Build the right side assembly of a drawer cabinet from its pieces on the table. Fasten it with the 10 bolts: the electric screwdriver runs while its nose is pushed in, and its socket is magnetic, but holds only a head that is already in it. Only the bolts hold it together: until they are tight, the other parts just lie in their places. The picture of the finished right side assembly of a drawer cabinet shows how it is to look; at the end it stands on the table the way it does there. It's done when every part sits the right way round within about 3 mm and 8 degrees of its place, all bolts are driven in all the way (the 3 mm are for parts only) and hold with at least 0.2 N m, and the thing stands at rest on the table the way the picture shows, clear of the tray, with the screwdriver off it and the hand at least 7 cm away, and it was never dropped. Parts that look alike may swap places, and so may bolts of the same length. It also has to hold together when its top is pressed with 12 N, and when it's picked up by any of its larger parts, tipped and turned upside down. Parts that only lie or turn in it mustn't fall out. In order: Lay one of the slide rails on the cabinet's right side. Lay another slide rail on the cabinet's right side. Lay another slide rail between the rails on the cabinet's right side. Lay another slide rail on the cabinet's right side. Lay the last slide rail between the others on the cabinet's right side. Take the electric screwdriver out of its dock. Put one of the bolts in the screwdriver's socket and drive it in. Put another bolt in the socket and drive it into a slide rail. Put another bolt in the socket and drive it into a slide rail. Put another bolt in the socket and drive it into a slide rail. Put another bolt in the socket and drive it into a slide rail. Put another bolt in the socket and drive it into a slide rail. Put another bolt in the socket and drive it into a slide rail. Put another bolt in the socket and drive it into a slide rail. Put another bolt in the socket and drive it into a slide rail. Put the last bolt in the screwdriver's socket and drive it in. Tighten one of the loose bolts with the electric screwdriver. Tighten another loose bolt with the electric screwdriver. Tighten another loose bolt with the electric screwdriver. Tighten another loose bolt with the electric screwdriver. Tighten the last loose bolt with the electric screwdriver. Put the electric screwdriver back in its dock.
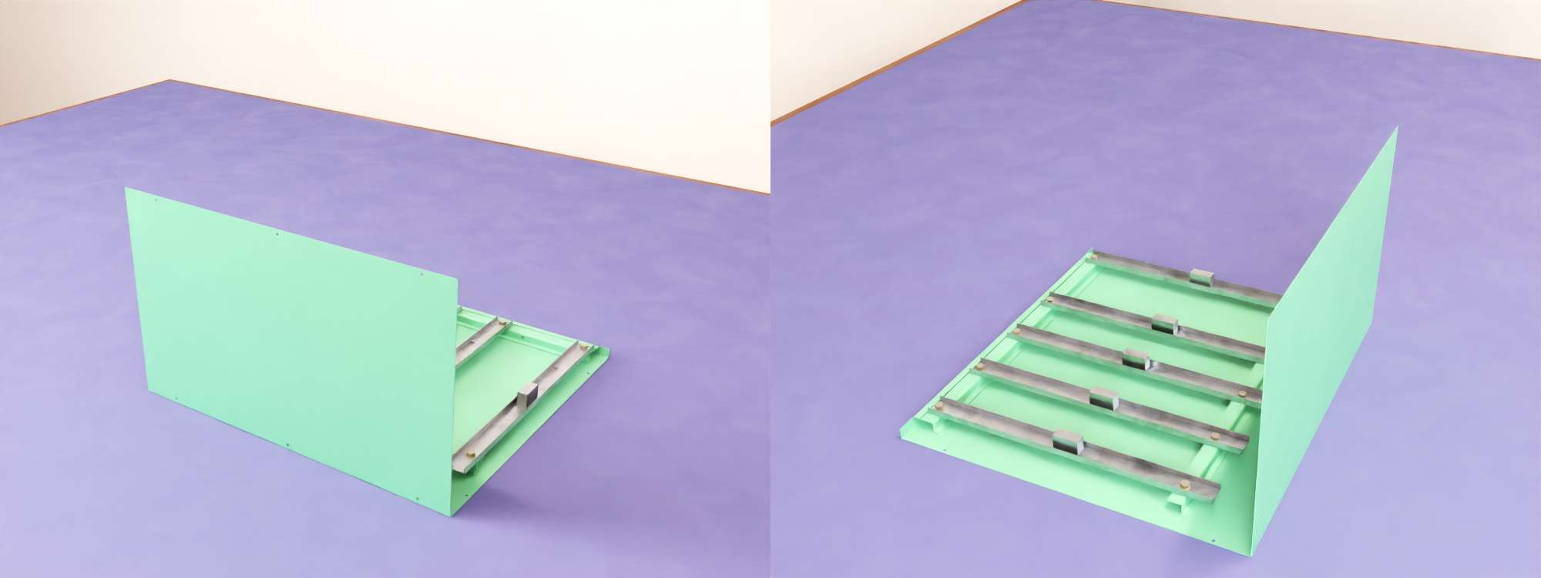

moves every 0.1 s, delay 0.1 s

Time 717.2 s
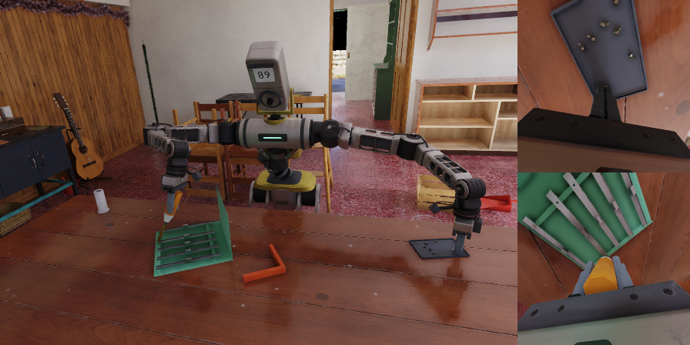C522 R417634501480596481486478403032e388584572 L648665466500600500555500584002e633600536

R510492500502500495500
R509494499501500496500
hold
hold
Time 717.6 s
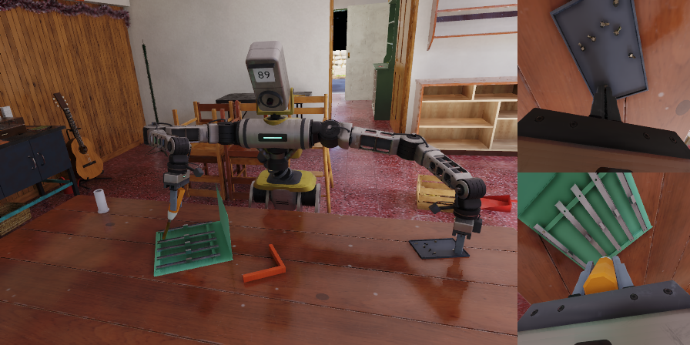C522 R420632501484597483485480403032e388583571 L648665466500600500555500584002e633600536

hold
hold
hold
hold
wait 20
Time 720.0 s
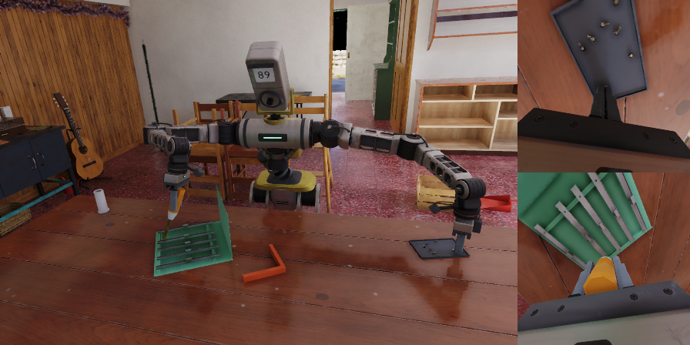C522 R420632501485597483485480403032e388583571 L648665466500600500555500584002e633600536

hold
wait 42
L500500500
L500496500
L499490500
